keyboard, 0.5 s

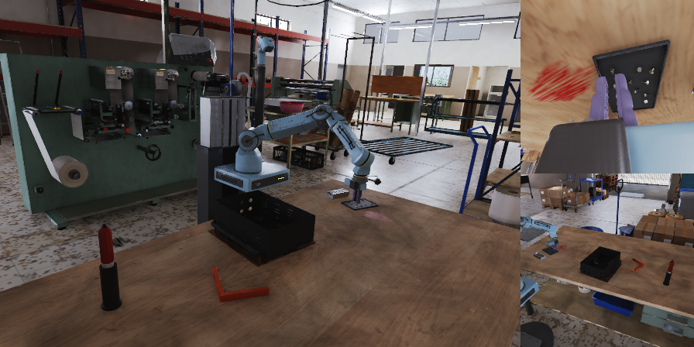R 462 515 1418, 0 100 1, -46 -1 89, 10. Base. Camera 559, 1 28 96, 100 -4 0

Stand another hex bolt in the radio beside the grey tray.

> f7 w1
